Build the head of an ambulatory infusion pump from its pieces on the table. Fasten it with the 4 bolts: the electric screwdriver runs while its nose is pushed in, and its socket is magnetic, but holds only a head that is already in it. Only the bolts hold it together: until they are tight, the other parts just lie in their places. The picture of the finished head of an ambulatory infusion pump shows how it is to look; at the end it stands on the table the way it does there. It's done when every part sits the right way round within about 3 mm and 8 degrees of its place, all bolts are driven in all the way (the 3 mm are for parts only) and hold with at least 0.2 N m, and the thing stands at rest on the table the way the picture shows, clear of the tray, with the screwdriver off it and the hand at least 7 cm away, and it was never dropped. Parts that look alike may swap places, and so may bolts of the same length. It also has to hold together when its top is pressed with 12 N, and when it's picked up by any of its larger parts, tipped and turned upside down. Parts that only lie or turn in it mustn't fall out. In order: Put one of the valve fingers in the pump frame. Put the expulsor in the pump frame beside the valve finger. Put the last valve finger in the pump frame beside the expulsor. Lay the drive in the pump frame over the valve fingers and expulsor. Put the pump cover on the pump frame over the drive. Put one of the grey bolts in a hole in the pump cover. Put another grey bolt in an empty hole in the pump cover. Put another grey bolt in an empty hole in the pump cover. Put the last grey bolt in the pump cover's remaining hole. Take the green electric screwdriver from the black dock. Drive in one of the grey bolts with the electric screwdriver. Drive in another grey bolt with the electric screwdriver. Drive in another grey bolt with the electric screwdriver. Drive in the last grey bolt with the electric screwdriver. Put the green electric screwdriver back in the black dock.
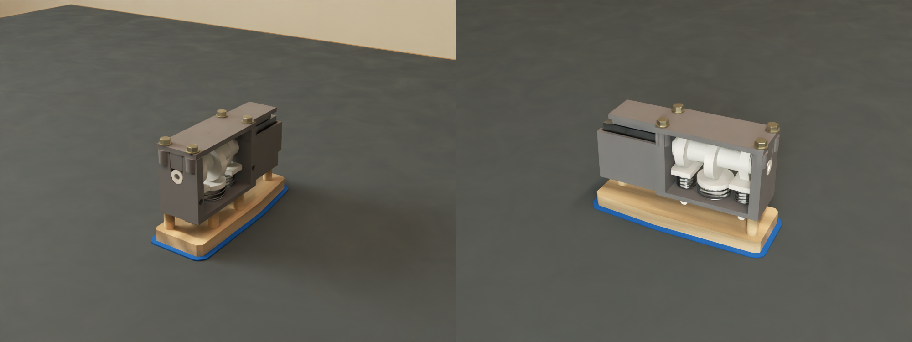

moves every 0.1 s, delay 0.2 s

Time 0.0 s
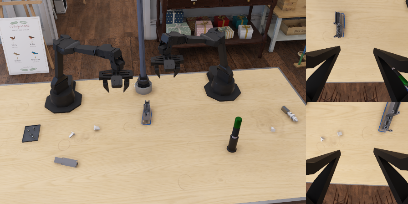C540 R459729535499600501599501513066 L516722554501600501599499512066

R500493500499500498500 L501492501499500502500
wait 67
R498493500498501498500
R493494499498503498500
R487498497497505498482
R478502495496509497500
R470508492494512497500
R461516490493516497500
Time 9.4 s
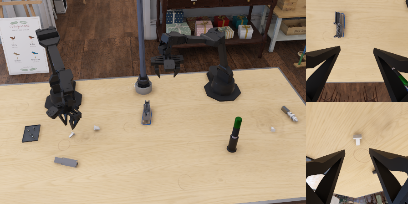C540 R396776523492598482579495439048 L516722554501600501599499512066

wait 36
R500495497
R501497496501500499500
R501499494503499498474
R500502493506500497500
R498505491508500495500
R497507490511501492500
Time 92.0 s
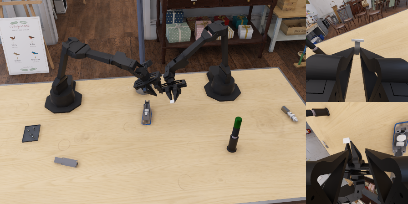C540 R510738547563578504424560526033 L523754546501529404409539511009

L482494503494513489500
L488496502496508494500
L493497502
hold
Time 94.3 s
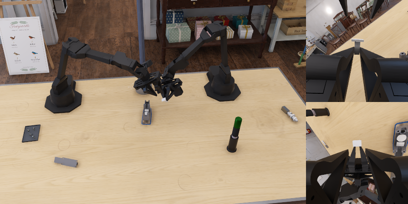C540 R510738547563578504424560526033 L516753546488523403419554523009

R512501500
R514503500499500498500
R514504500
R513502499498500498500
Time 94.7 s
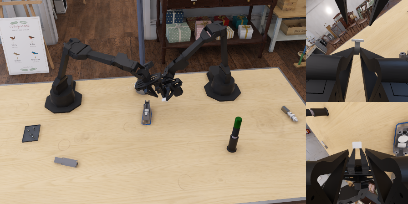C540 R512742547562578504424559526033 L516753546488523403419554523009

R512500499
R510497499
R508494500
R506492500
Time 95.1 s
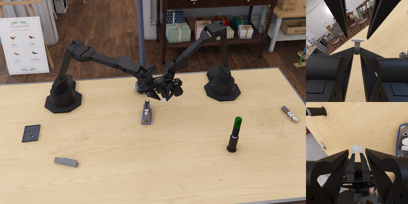C540 R515746546561579504423559525033 L516753546488523403419554523009

hold
hold
hold
hold
hold
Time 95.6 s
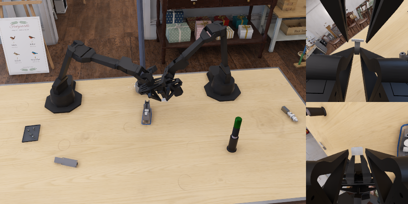C540 R515746546562579504423559525033 L516753546488523403419554523009

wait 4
R504491501
R504492502500500498500
R503493503
R503493503
hold
R503492502
hold
hold
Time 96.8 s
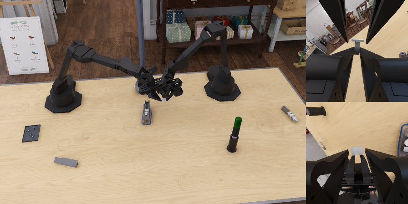C540 R515747547561579504423559525033 L516753546488523403419554523009

hold
R503492502500500498467
hold
hold
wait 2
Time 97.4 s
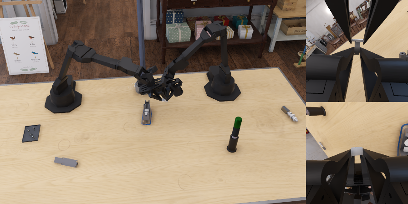C540 R515747547561579504423559525021 L516753546488523403419554523009

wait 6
L498496501499501500515
L498496501499501500512
hold
hold
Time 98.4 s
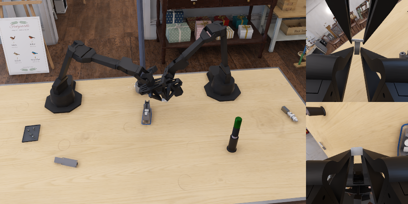C540 R515747547561579504423559525020 L516753546488523403419554523021

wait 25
L499493502499501501500
L500489505499500502500
L502487510
L504485517499500503500
L507484520499499503500
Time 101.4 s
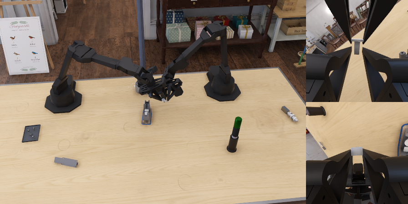C540 R515747547561579504423559525020 L516753547488523403419554523021

L511485520500496504500
L517486514501492505500
L523485504503488506500
R502491502 L529486494505484508500
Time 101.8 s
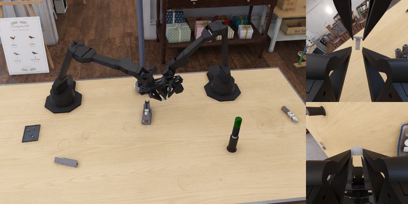C540 R515747547561579504423559525020 L518752553490523403418553521021

R500492502499499500500 L535487486506481508500
R496495504497498503500 L538488480507479510500
R492500506496497507500 L540488477507477511500
R488503508494496511500 L540488476507477511500
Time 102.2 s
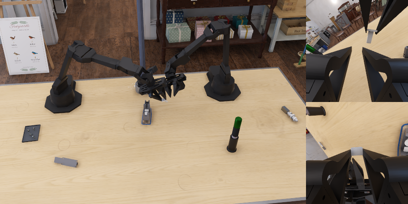C540 R515747547561579504422558525020 L527751552505529404413548510021

R483507509493495515500 L540488476506477511500
R479511510491495518500 L539488476506478512500
R475516510490496520500 L539488477506478513500
R473517510489496520500 L538488477506479514500
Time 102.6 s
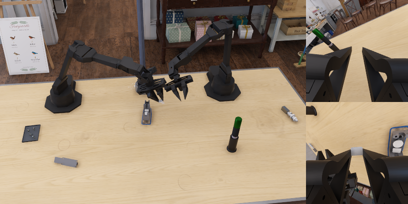C540 R510752549548588502414547518020 L540751545525539411409540492021

R472518509488497521500 L538488477506479514500
R472518508487497520500 L539489476505479514500
R474517507487498519500 L539489476504479515500
R477516506488498516500 L539488476504479515500
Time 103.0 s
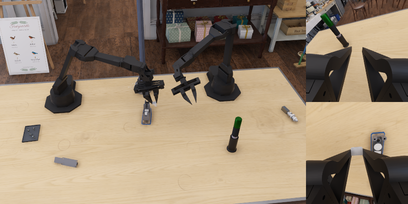C540 R503758551530595494405530511020 L552750539539548421409532475021

R481517505489499514500 L538487475503479516500
R486517503491499510500 L538487475503480516500
R491517501 L538486475502480516500
R495516499496500503500 L536488477501481515500
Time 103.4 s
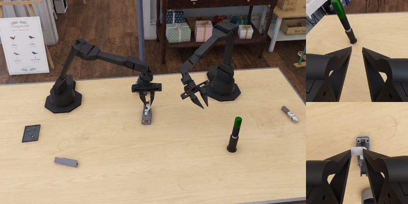C540 R494765554509598480401511507020 L567750531550560437415522453021

R498514496 L532492479501483513500
R500512496 L525496482501487511500
R501508498 L517497485500491508500
R501504498 L510497489
